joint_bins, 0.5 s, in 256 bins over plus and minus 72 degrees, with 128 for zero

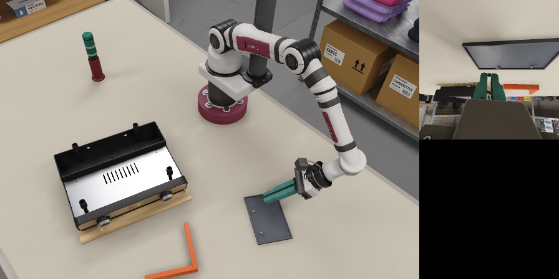R joints -85 64 72 -65 96 -62, 176 375 49, 54 -50 -67, 68 73 1, 6. Camera 692 695 970, -44 -48 -76, -75 66 1

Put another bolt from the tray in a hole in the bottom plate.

148 122 128 152 135 142 0
